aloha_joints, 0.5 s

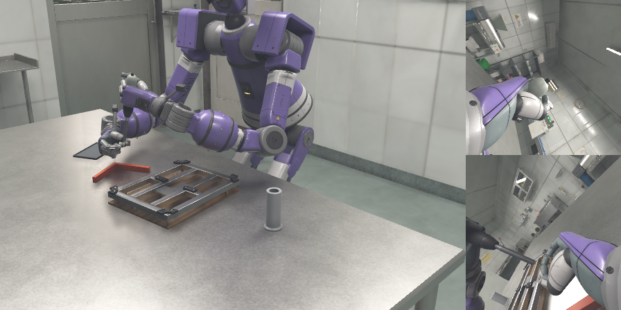R joints 40 23 -10 88 105 -52 9, 524 -77 97, -11 99 -6, 99 10 -5, 0, tips 17 39 106, 19 52 107, 7 43 70, -10 41 63. L joints 54 14 -27 101 115 -34 21, 498 -74 313, -31 -89 34, -95 28 -13, 0, tips 35 -65 102, 20 -39 66, 6 -38 66, -10 -36 60. Torso joints 385. Base. Camera 1364 1209 636, -67 -65 -35, -69 72 -1
[0.943, 0.253, -0.479, 1.770, 2.015, -0.599, 0.368, 0.00, 0.035, -0.065, 0.102, 0.020, -0.039, 0.066, 0.006, -0.038, 0.066, -0.010, -0.036, 0.060, 0.690, 0.399, -0.167, 1.530, 1.834, -0.904, 0.155, 0.00, 0.017, 0.039, 0.106, 0.019, 0.052, 0.107, 0.007, 0.043, 0.070, -0.010, 0.041, 0.063, 0.385, 0.000, 0.000, 0.000]

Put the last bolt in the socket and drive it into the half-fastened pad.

[0.945, 0.256, -0.481, 1.773, 2.012, -0.597, 0.371, 0.00, 0.035, -0.066, 0.102, 0.021, -0.047, 0.058, 0.006, -0.047, 0.059, -0.011, -0.044, 0.054, 0.728, 0.416, -0.184, 1.523, 1.842, -0.947, 0.190, 0.00, 0.018, 0.040, 0.106, 0.019, 0.052, 0.107, 0.007, 0.043, 0.071, -0.010, 0.041, 0.063, 0.385, 0.000, 0.000, 0.000]
